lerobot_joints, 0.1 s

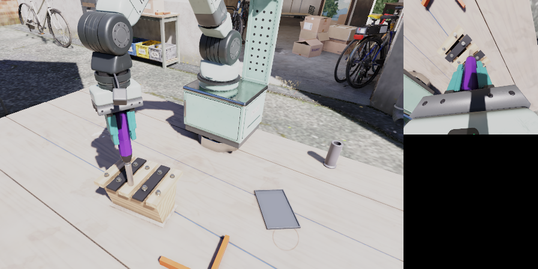R joints 2 31 6 99 -4 50 120, 493 -1 275, 0 1 -100, 92 -40 0, 29. Camera 817 419 596, -72 -45 -53, -55 84 2
{"j1.pos": 1.6, "j2.pos": 31.0, "j3.pos": 6.5, "j4.pos": 98.6, "j5.pos": -3.8, "j6.pos": 50.4, "j7.pos": 119.7, "grip.pos": 31}

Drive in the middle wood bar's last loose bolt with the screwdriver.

{"j1.pos": 1.6, "j2.pos": 31.1, "j3.pos": 6.4, "j4.pos": 98.8, "j5.pos": -3.9, "j6.pos": 50.1, "j7.pos": 119.8, "grip.pos": 20}
